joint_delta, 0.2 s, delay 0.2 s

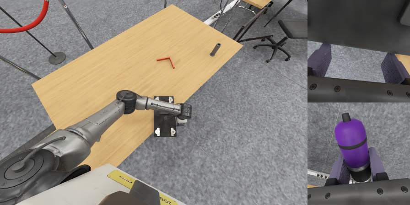R joints -35 140 -65 113 46 25 -35, 165 -653 996, 0 -1 -100, -98 -21 0, 36. L joints 52 4 -88 80 53 -82 11, 434 -77 776, 0 -1 -100, 92 40 0, 94. Torso joints 382. Base. Head 23 68. Camera 212 22 1506, 34 14 -93, 39 -92 0

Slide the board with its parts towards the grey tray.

R500501499500499502500465 L498511497518497499497500 B500500500
